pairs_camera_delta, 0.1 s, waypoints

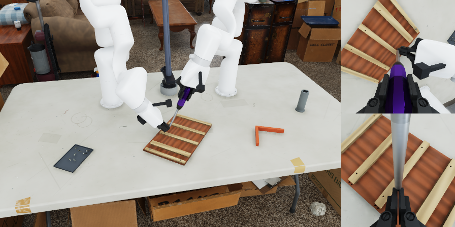R -30 58 1310, 60 59 54, 18 56 -81, 2. L 61 -82 1233, -37 80 46, -89 -18 -41, 27. Camera 861, 0 -83 -56

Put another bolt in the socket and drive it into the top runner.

R: position x=+0 y=+0 z=-1 rotation rx=+0.2 ry=+0.3 rz=-0.2 grip=-2 | L: position x=+0 y=+0 z=+0 rotation rx=-3.7 ry=+7.7 rz=+4.7 grip=-26
